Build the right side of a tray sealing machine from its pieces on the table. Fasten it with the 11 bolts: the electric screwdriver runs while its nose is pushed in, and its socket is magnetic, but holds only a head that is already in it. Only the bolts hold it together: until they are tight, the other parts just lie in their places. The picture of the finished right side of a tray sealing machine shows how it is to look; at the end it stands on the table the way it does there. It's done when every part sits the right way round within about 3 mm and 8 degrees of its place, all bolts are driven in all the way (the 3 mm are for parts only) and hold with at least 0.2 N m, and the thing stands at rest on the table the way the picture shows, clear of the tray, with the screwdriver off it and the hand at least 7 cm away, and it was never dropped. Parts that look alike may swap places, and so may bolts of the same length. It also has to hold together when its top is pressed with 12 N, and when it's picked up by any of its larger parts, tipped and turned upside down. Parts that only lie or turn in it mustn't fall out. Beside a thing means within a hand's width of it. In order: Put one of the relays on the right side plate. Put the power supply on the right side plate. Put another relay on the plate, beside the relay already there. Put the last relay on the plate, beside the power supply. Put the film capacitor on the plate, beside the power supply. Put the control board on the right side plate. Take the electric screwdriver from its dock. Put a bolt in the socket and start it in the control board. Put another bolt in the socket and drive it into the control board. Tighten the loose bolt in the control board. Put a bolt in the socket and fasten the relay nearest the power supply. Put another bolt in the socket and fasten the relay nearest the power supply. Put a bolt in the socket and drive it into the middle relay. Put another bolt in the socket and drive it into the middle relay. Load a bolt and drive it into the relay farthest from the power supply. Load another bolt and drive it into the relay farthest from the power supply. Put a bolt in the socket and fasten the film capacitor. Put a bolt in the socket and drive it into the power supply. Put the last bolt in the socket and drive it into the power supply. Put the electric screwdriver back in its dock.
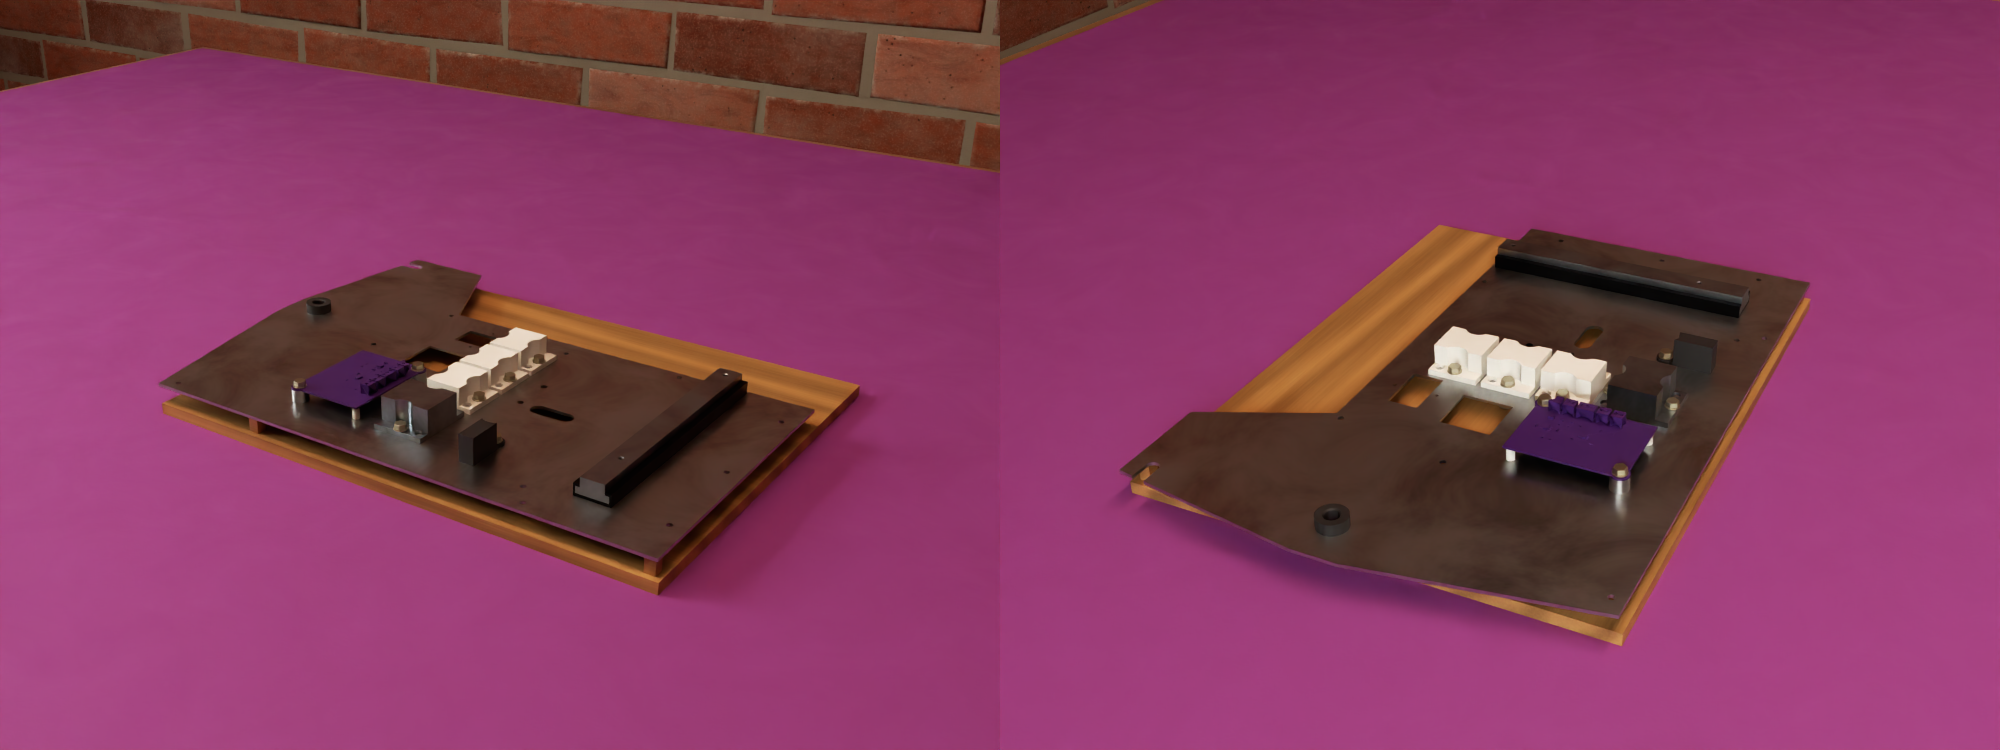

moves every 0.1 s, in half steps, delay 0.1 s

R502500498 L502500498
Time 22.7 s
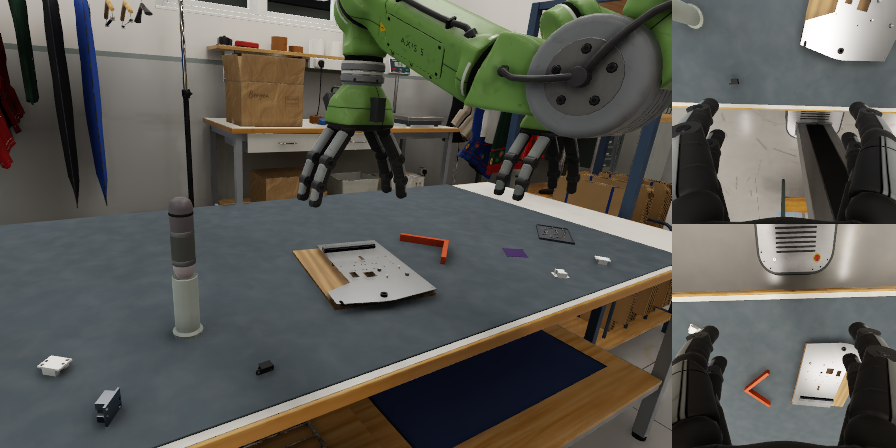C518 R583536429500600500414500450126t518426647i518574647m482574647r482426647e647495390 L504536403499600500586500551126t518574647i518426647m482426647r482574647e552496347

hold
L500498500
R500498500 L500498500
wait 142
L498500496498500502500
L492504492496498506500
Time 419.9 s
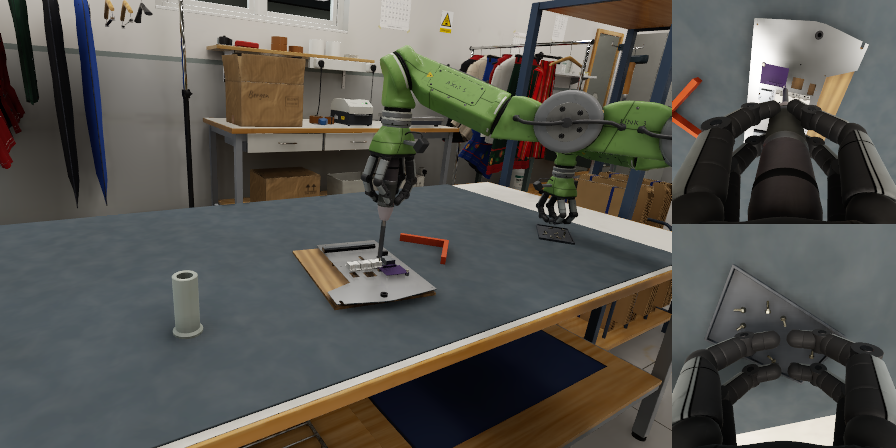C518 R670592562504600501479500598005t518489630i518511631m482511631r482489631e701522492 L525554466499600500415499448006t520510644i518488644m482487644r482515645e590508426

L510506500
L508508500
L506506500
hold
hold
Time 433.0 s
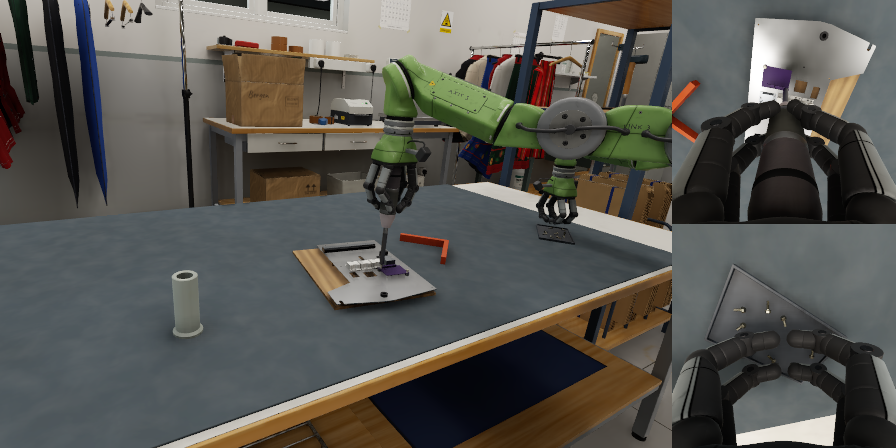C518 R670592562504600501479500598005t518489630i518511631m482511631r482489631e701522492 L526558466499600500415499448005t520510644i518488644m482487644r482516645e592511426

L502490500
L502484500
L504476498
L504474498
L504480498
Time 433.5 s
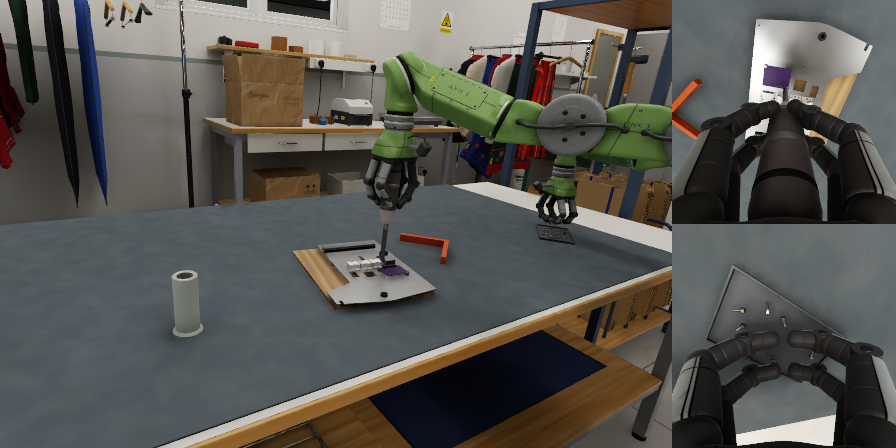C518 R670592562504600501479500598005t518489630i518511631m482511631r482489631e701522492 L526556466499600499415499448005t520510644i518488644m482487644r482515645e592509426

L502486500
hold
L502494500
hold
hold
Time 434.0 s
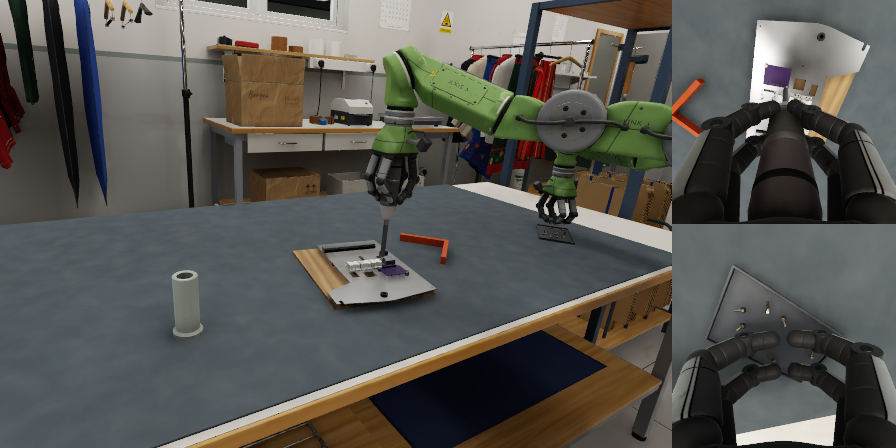C518 R670592562504600501479500598005t518489630i518511631m482511631r482489631e701522492 L526554466499600500415499448005t520510644i518488644m482487644r482515645e592508426

hold
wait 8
L502500498
L502504498
L504508498
L504508498
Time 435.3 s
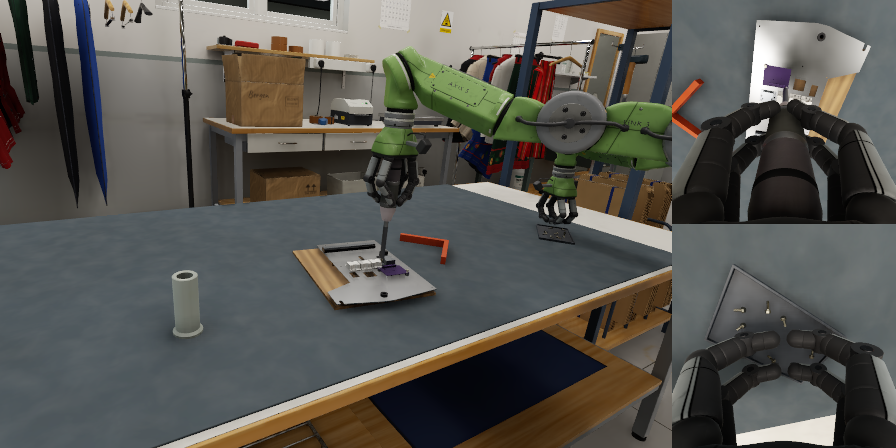C518 R670592562504600501479500598005t518489630i518511631m482511631r482489631e701522492 L526555466499600499415499448005t520510644i518488644m482487644r482515645e591508426

L502506498
L502502498
hold
hold
hold
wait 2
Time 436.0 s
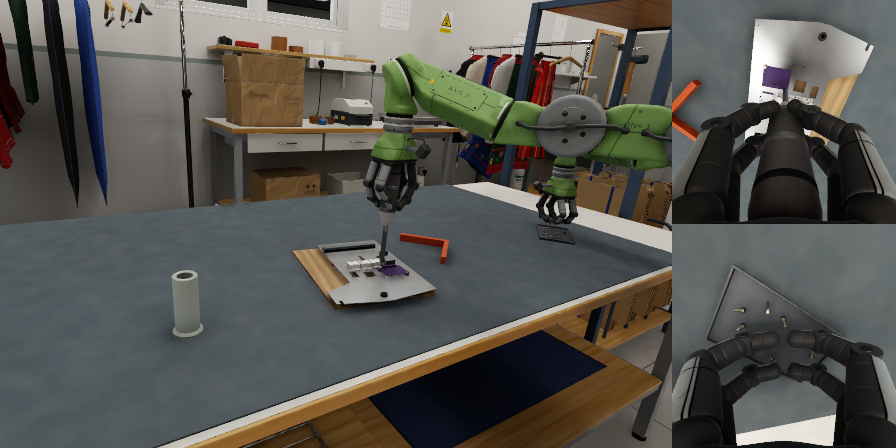C518 R670592562504600501479500598005t518489630i518511631m482511631r482489631e701522492 L526557466499600500415499448005t520510644i518488644m482487644r482515645e592510426

hold
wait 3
L504496500
L502498500
L502500500
hold
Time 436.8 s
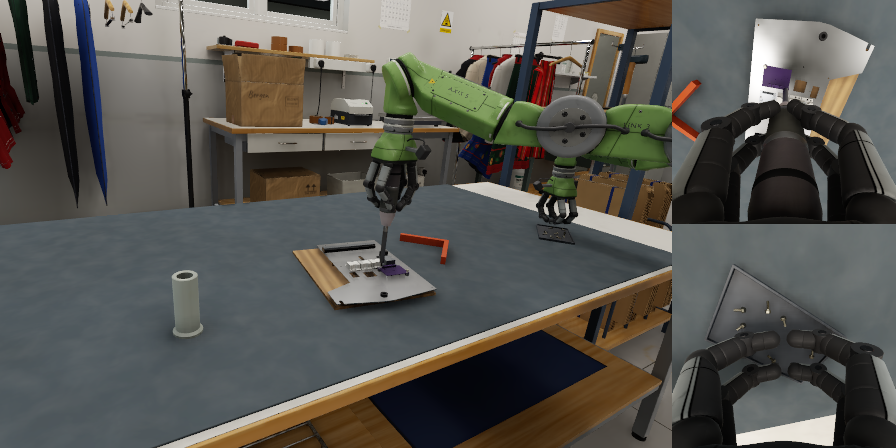C518 R670592562504600501479500598005t518489630i518511631m482511631r482489631e701522492 L526558466499600499415499448005t520510644i518488644m482487644r482515645e592510426

hold
L504496500
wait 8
L502496498
hold
hold
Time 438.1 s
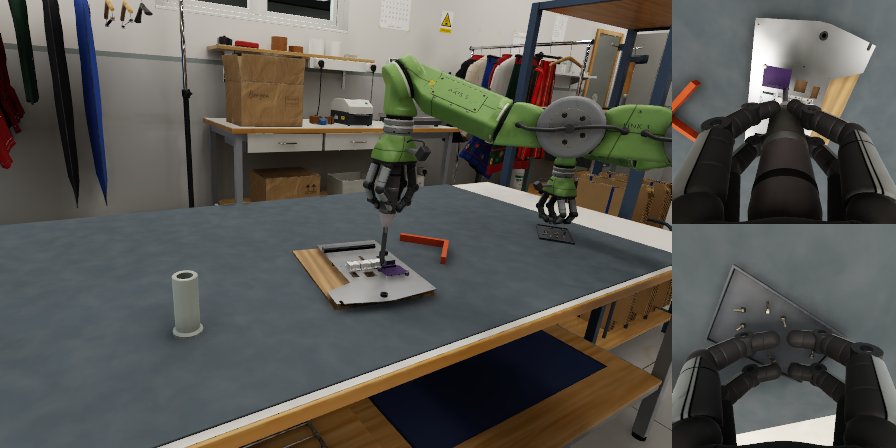C518 R670592562504600501479500598005t518489630i518511631m482511631r482489631e701522492 L526558466499600499415499448005t520510644i518488644m482487644r482515645e592510426

L504496498
hold
hold
hold
hold
hold
hold
hold
L502496500
L502498500
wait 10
L502498498
hold
hold
hold
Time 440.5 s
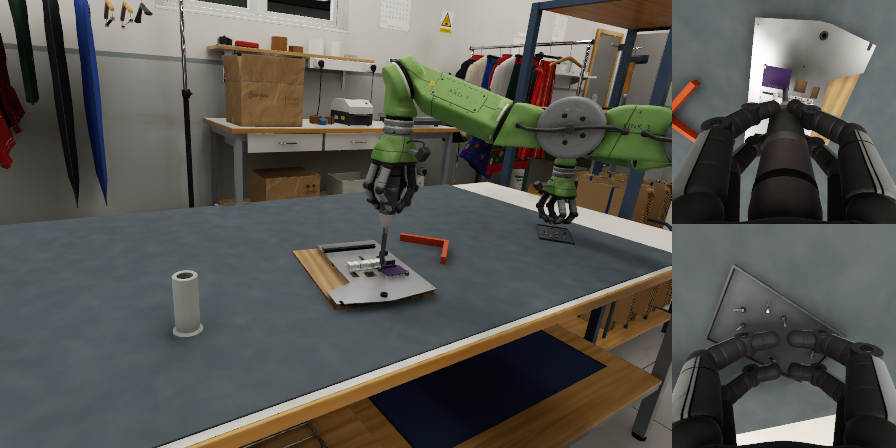C518 R670592562504600501479500598005t518489630i518511631m482511631r482489631e701522492 L526558466499600500415499448005t520510644i518488644m482487644r482515645e592510426

hold
hold
hold
hold
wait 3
L502494498
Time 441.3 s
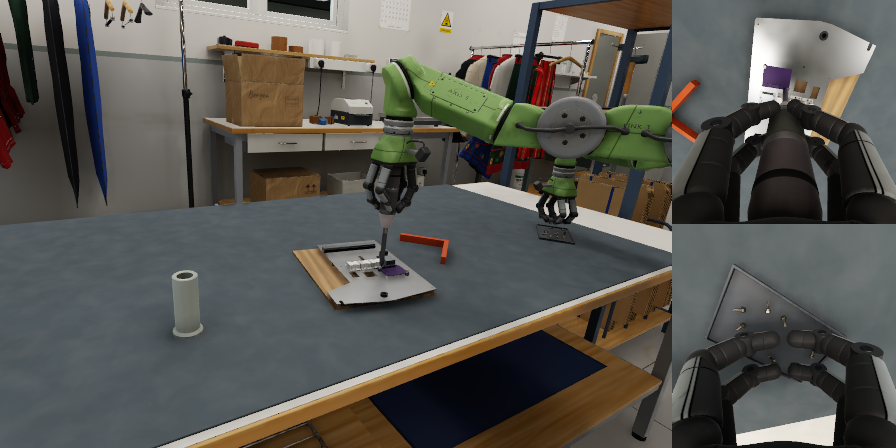C518 R670592562504600501479500598005t518489630i518511631m482511631r482489631e701522492 L526558466499600500415499448005t520510644i518488644m482487644r482516645e592510426

L502490498
L502480500
L504474500
L504476498
L502482498
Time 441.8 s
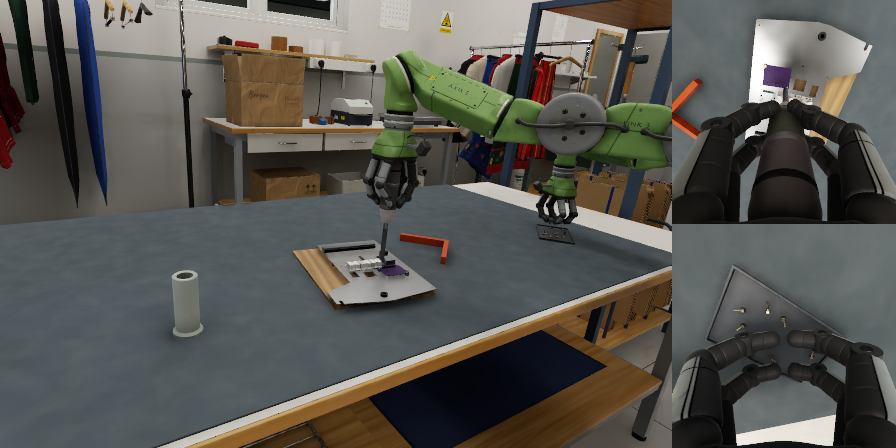C518 R670592562504600501479500598005t518489630i518511631m482511631r482489631e701522492 L526555466499600499415499448005t520510644i518488644m482487644r482515645e592508426

L502488500
hold
hold
hold
hold
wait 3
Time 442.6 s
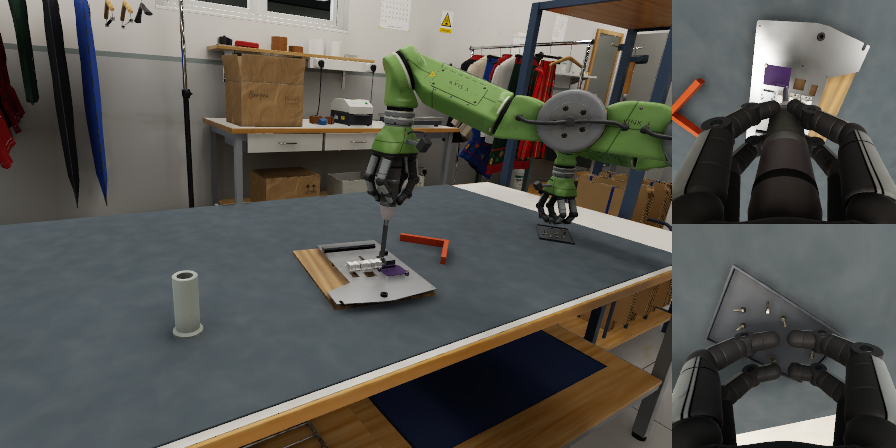C518 R670592562504600501479500598005t518489630i518511631m482511631r482489631e701522492 L526554466499600500415499448005t520510644i518488644m482487644r482515645e591508426

hold
hold
hold
hold
hold
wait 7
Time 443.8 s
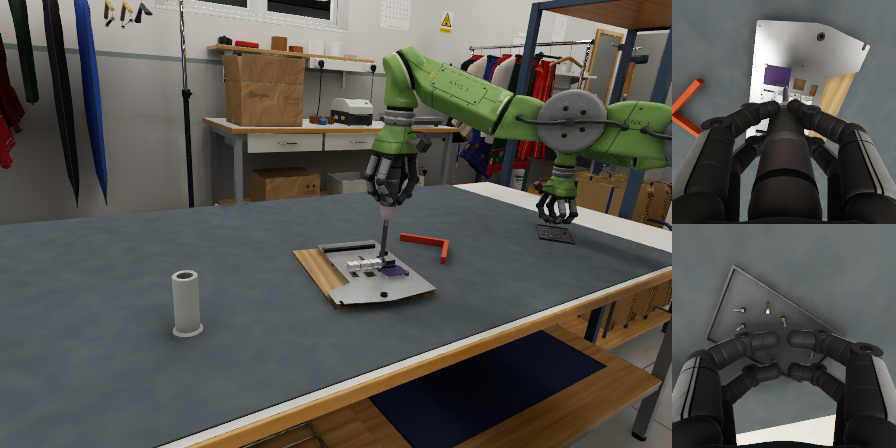C518 R670592562504600501479500598005t518489630i518511631m482511631r482489631e701522492 L526554466499600500415499448005t520510644i518488644m482487644r482515645e591508426

hold
hold
hold
hold
hold
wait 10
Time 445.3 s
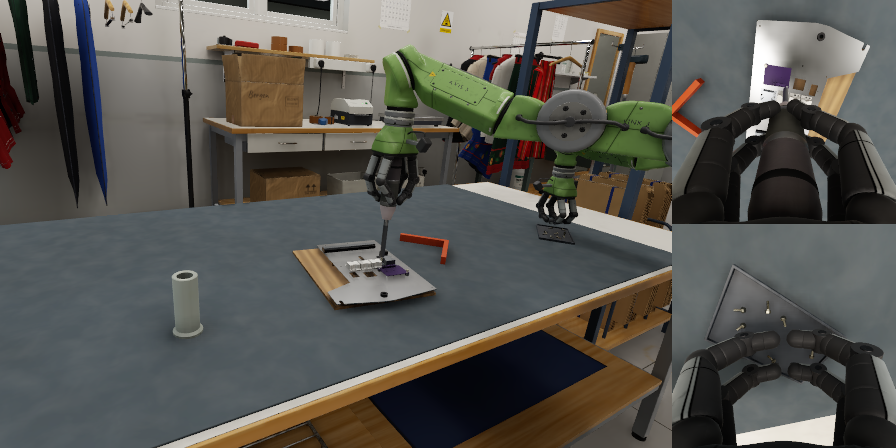C518 R670592562504600501479500598005t518489630i518511631m482511631r482489631e701522492 L526554466499600500415499448005t520510644i518488644m482487644r482515645e591508426

hold
hold
hold
hold
hold
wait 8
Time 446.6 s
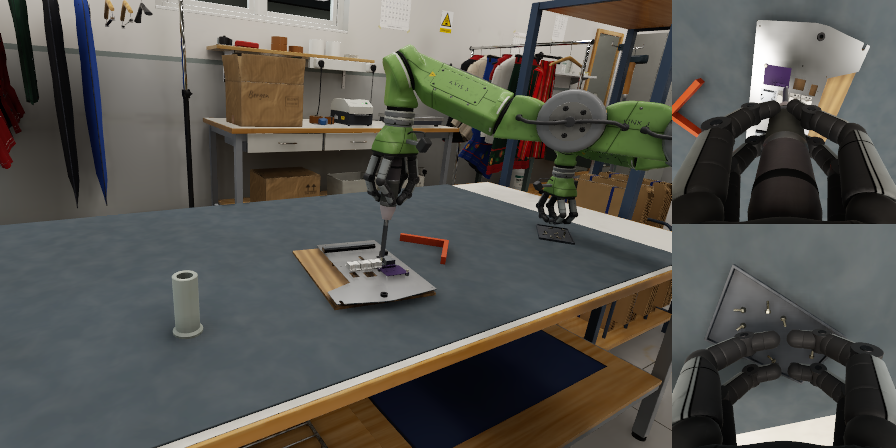C518 R670592562504600501479500598005t518489630i518511631m482511631r482489631e701522492 L526554466499600500415499448005t520510644i518488644m482487644r482515645e591508426

hold
hold
hold
hold
hold
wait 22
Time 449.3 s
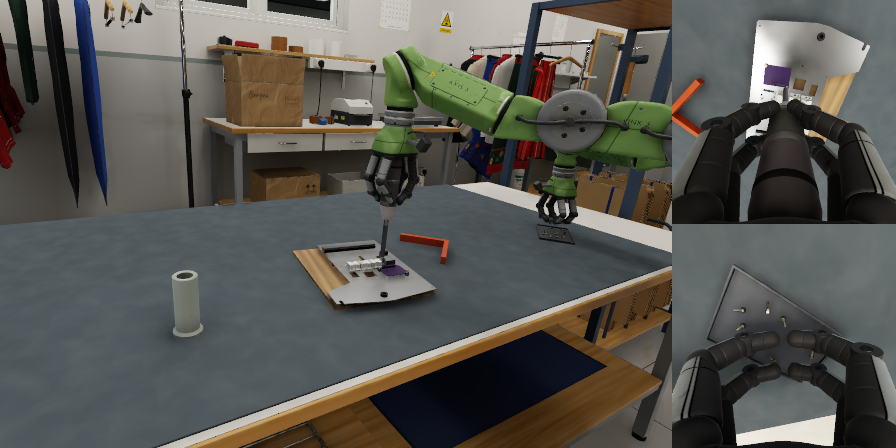C518 R670592562504600501479500598005t518489630i518511631m482511631r482489631e701522492 L526554466499600500415499448005t520510644i518488644m482487644r482515645e591508426

hold
L502496498
L502500498
L500504496
L500508496
L500508498
L502506498
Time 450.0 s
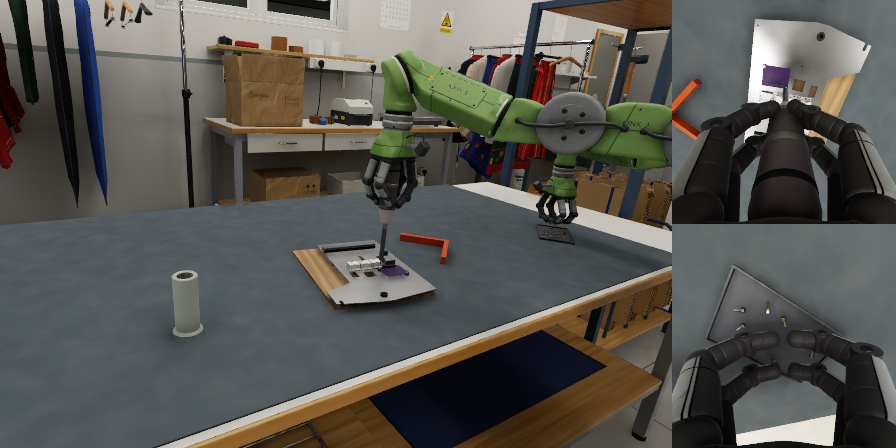C518 R670592562504600501479500598005t518489630i518511631m482511631r482489631e701522492 L525556466499600500415499448005t520510644i518488644m482487644r482516645e591509426

L502504498
hold
L502496500
hold
hold
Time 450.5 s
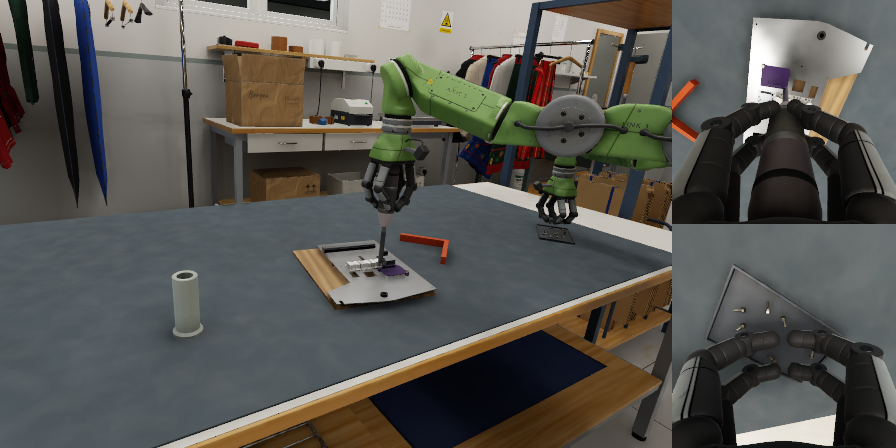C518 R670592562504600501479500598005t518489630i518511631m482511631r482489631e701522492 L525558466499600500415499448005t520510644i518488644m482487644r482516645e591510426

hold
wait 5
L502498498
L502500500
hold
L504498498
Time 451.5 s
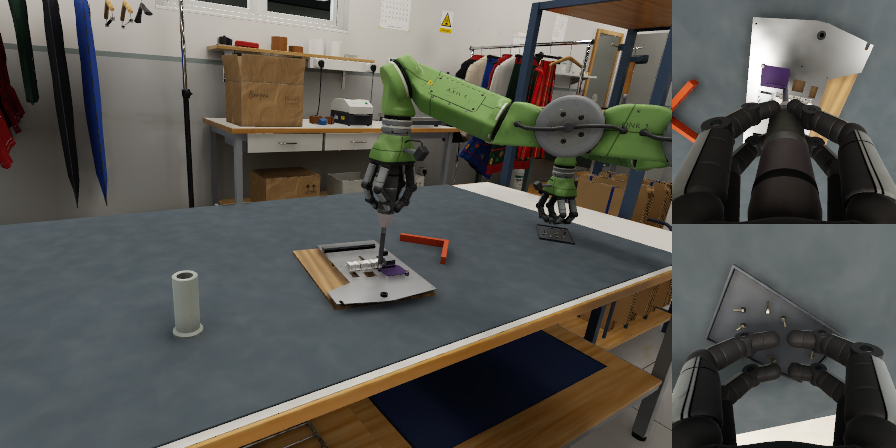C518 R670592562504600501479500598005t518489630i518511631m482511631r482489631e701522492 L525558466499600500415499448005t520510644i518488644m482487644r482516645e591510426

L504500498
hold
hold
hold
hold
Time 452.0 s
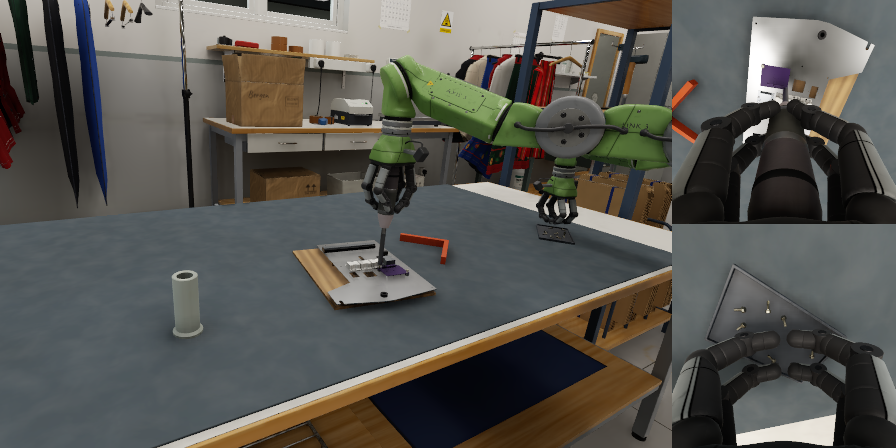C518 R670592562504600501479500598005t518489630i518511631m482511631r482489631e701522492 L525559466499600500415499448005t520510644i518488644m482487644r482516645e591510426

hold
hold
hold
hold
hold
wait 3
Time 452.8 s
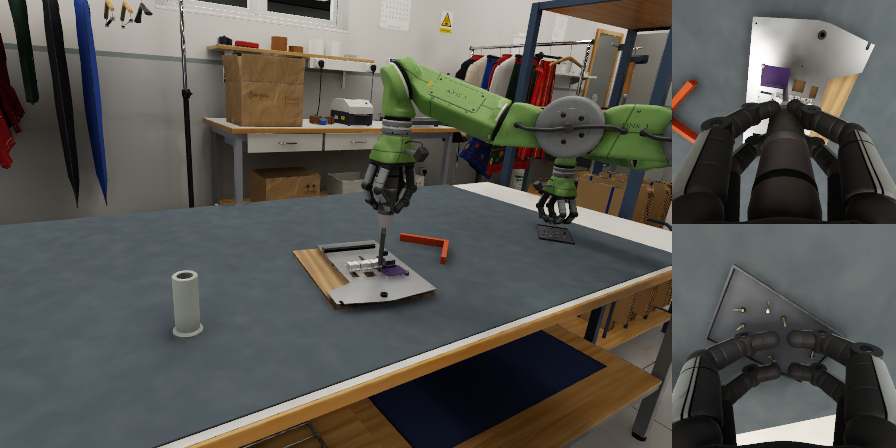C518 R670592562504600501479500598005t518489630i518511631m482511631r482489631e701522492 L525559466499600500415499448005t520510644i518488644m482487644r482516645e591510426

hold
hold
hold
hold
hold
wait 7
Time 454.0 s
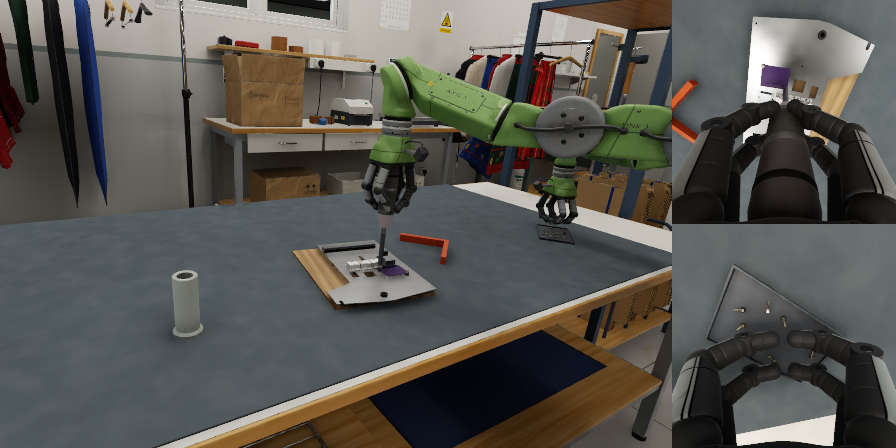C518 R670592562504600501479500598005t518489630i518511631m482511631r482489631e701522492 L525559466499600500415499448005t520510644i518488644m482487644r482516645e591510426

hold
hold
hold
hold
hold
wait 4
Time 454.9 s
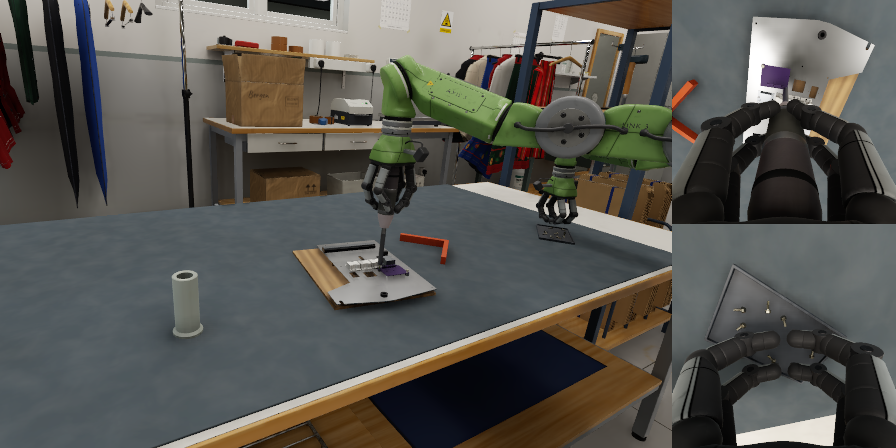C518 R670592562504600501479500598005t518489630i518511631m482511631r482489631e701522492 L525559466499600500415499448005t520510644i518488644m482487644r482516645e591510426

hold
hold
hold
hold
hold
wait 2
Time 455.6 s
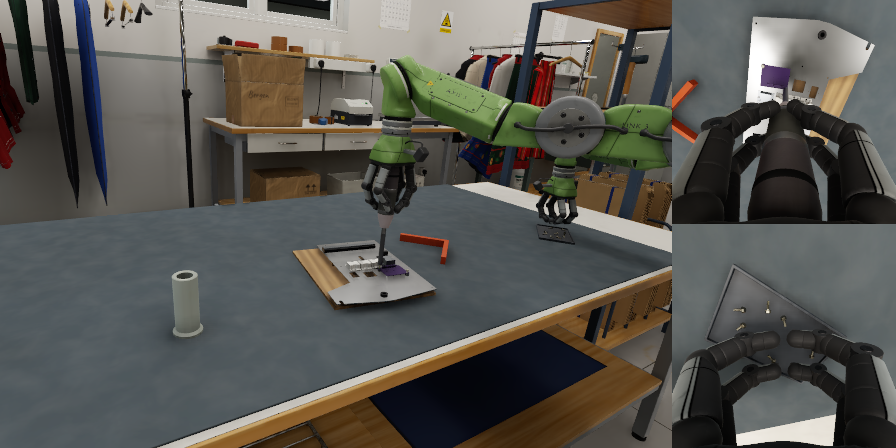C518 R670592562504600501479500598005t518489630i518511631m482511631r482489631e701522492 L525559466499600500415499448005t520510644i518488644m482487644r482516645e591510426

hold
hold
hold
L504498500
L504498502
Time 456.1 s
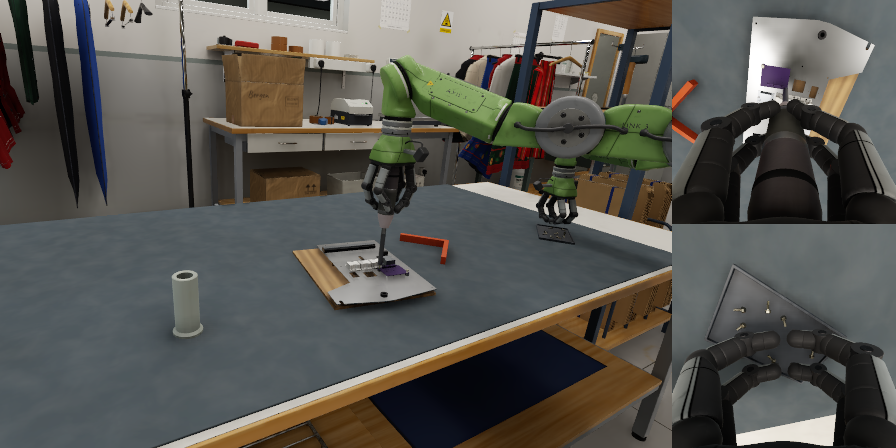C518 R670592562504600501479500598005t518489630i518511631m482511631r482489631e701522492 L525559466499600500415499448005t520510644i518488644m482487644r482516645e591510426

L504498502
hold
L504494500
hold
hold
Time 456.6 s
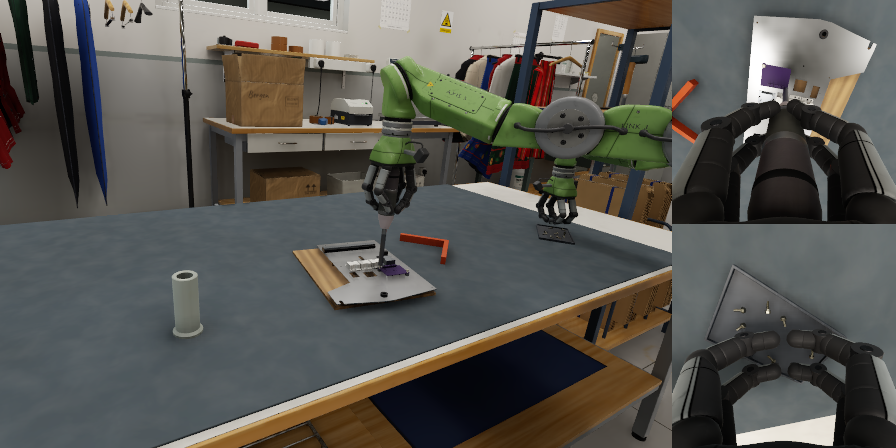C518 R670592562504600501479500598005t518489630i518511631m482511631r482489631e701522492 L525559467499600499415499448005t520510644i518488644m482487644r482516645e591510426

hold
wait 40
L502496500
L502498500
L504500500
L504500498
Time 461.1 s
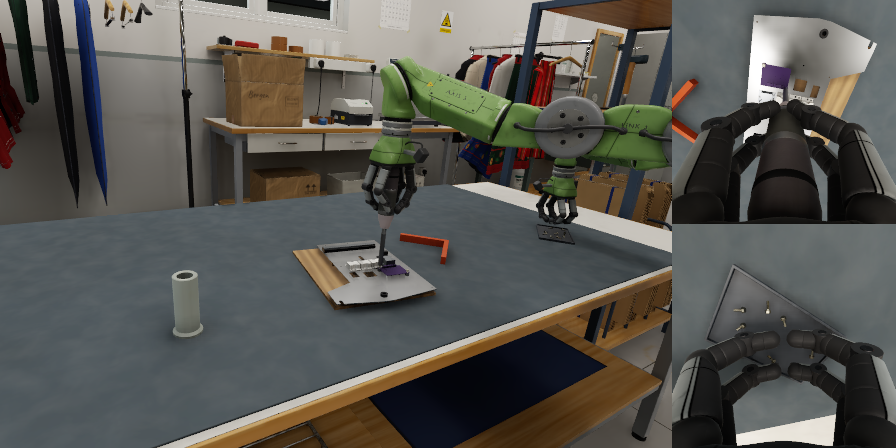C518 R670592562504600501479500598005t518489630i518511631m482511631r482489631e701522492 L525559467499600500415499448005t520510644i518488644m482487644r482516645e591510426

hold
L504498498
L504498500
L504498502
L502498502
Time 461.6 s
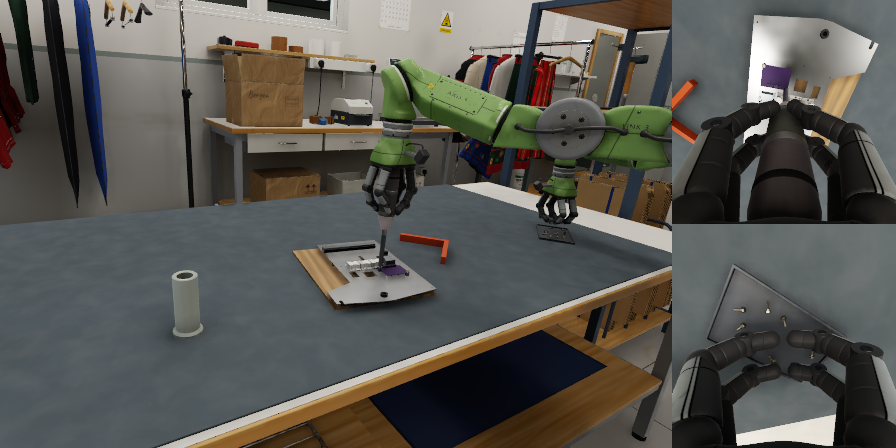C518 R670592562504600501479500598005t518489630i518511631m482511631r482489631e701522492 L526560467499600500415499448005t520510644i518488644m482487644r482516645e592511426

L500498500
hold
L500496496
L502496496
L504496496
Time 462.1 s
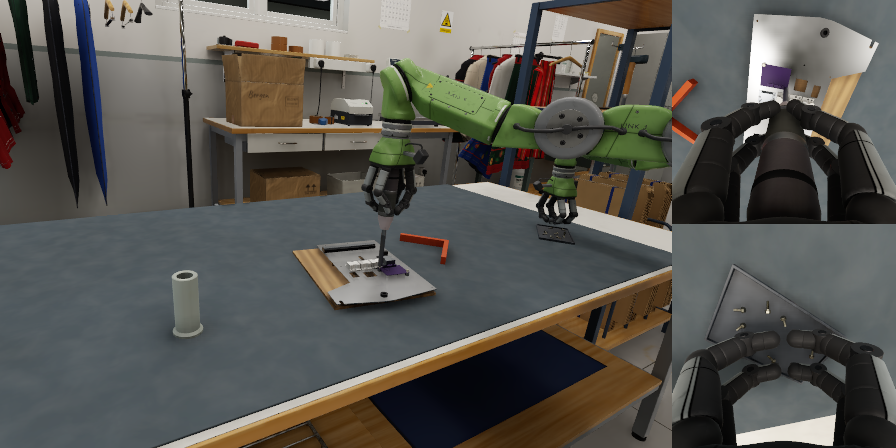C518 R670592562504600501479500598005t518489630i518511631m482511631r482489631e701522492 L525560467499600499415499448005t520510644i518488644m482487644r482515645e591510426

hold
hold
L504496500
hold
hold
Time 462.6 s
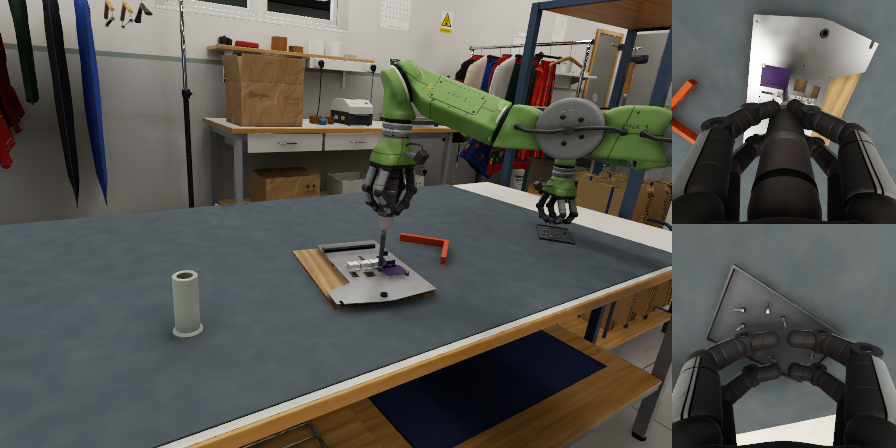C518 R670592562504600501479500598005t518489630i518511631m482511631r482489631e701522492 L525560467499600500415499448005t520510644i518488644m482487644r482516645e592511426

L502498500
hold
L502498498
hold
hold
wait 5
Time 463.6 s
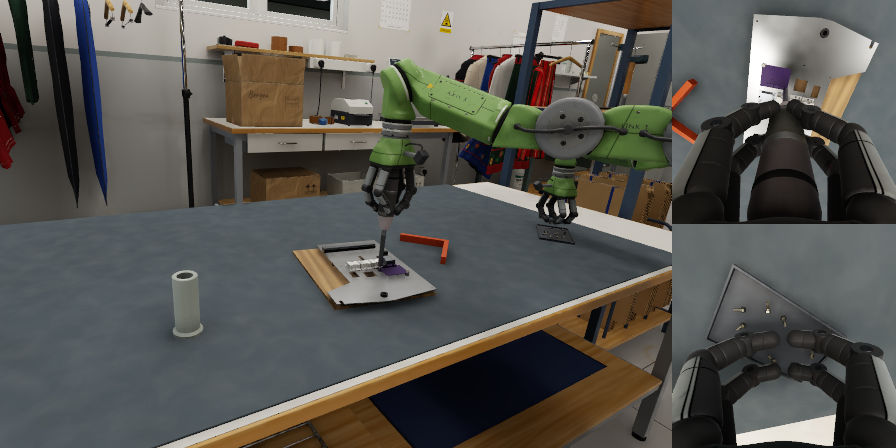C518 R670592562504600501479500598005t518489630i518511631m482511631r482489631e701522492 L525560467499600500415499448005t520510644i518488644m482487644r482516645e591511426

hold
L502502498
L502506498
L502506498
L502506498
L502508498
hold
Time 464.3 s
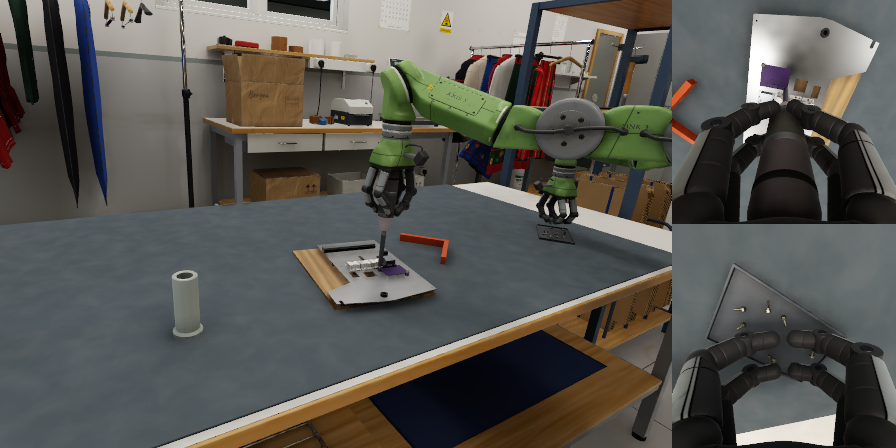C518 R670592562504600501479500598005t518489630i518511631m482511631r482489631e701522492 L525560467499600500415499448005t520510644i518488644m482487644r482516645e591511426

L502508498
hold
hold
hold
hold
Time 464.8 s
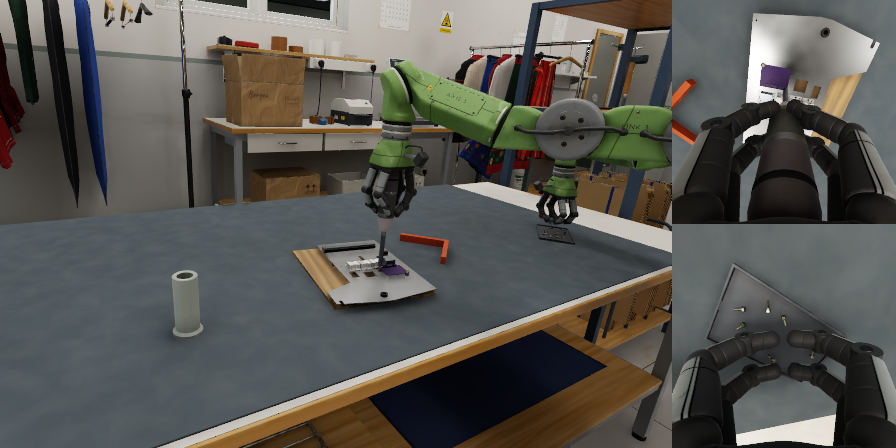C518 R670592562504600501479500598005t518489630i518511631m482511631r482489631e701522492 L525561467499600500415499448005t520510644i518488644m482487644r482516645e591511426

hold
L504508498
hold
L502508498
L502510498
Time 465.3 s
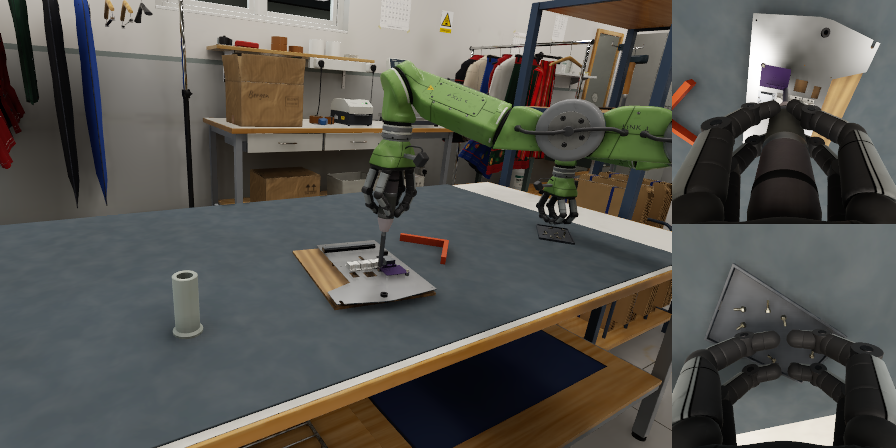C518 R670592562504600501479500598005t518489630i518511631m482511631r482489631e701522492 L525561467498600500415498448005t520510644i518488644m482487644r482516645e591511426

hold
L502510498
hold
L504512498
hold
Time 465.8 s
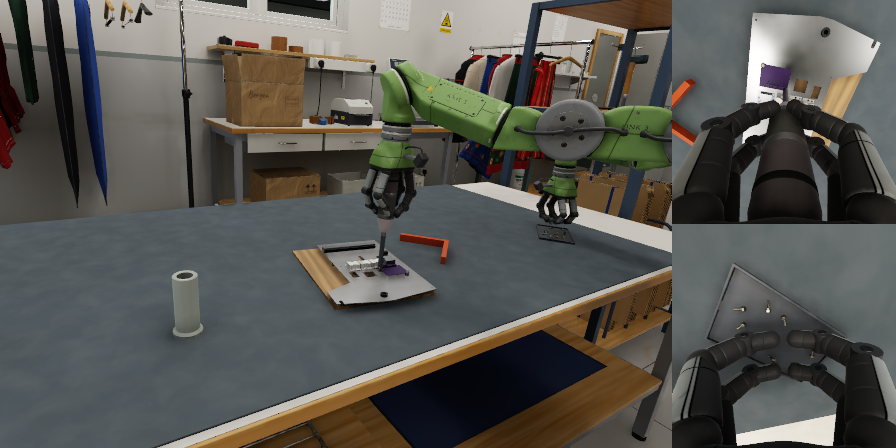C518 R670592562504600501479500598005t518489630i518511631m482511631r482489631e701522492 L525561467498600500415498448005t520510644i518488644m482487644r482516645e591511426

hold
hold
hold
hold
hold
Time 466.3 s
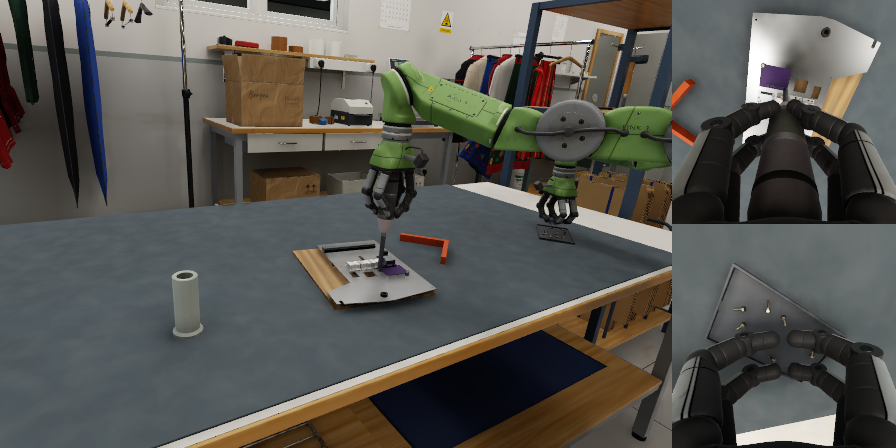C518 R670592562504600501479500598005t518489630i518511631m482511631r482489631e701522492 L525562467498600500415498448005t520510644i518488644m482487644r482516645e591512426

hold
L502512498
hold
L502510498
hold
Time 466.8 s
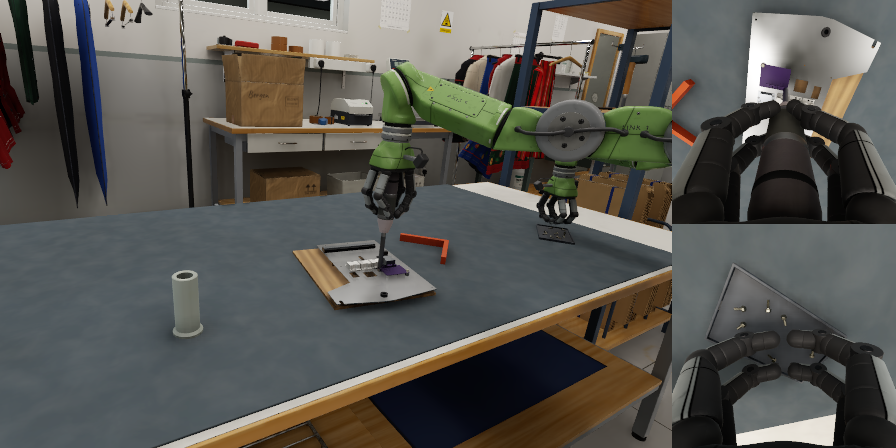C518 R670592562504600501479500598005t518489630i518511631m482511631r482489631e701522492 L525562467498600500415498448005t520510644i518488644m482487644r482516645e591512426

hold
L504510498
hold
hold
L502510498
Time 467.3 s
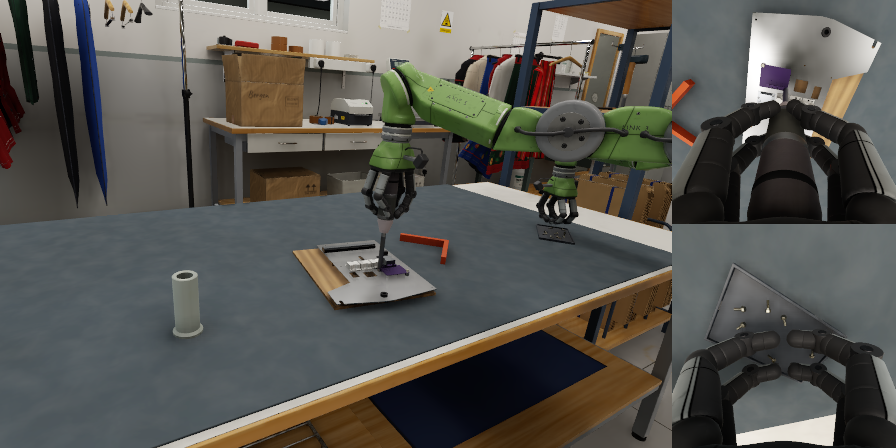C518 R670592562504600501479500598005t518489630i518511631m482511631r482489631e701522492 L525562467498600500415498448005t520510644i518489644m482487644r482516645e591512426

hold
hold
hold
Le504470498
L504510498
